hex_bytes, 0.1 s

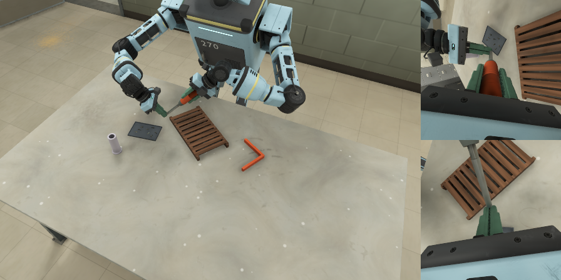R -215 978 989, 57 82 -1, -2 0 -100, 1. L -101 880 988, -71 70 1, 70 71 -1, 29. Base. Camera 1118, 0 76 65, 100 0 0

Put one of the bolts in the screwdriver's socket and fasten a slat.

800800800800800800FFF7F07FA802800800800FF8800800800
